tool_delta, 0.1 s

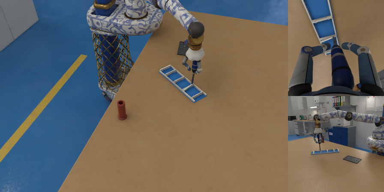R 258 922 1126, 9 99 9, 99 -8 -14, 34, tips 0 -25 146, 22 13 146, -21 13 146. Base. Camera 1056, -1 71 71, 100 1 0

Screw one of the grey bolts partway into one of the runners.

R500500499500500500481t500509497i490494495m512493495 B500500500
